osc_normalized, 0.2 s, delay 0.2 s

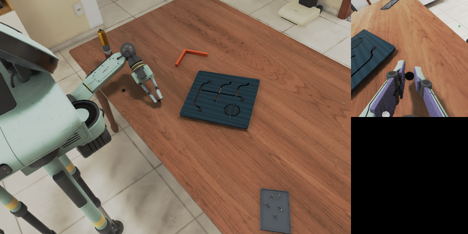R 578 174 54, -1 -82 -57, -93 22 -30, 17. Base. Camera 178 -700 1014, 31 57 -76, 80 -58 -11

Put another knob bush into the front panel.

[0.215, -0.179, 0.023, 0.252, -0.045, -0.193, 0.99, 0.000, 0.000, 0.000]
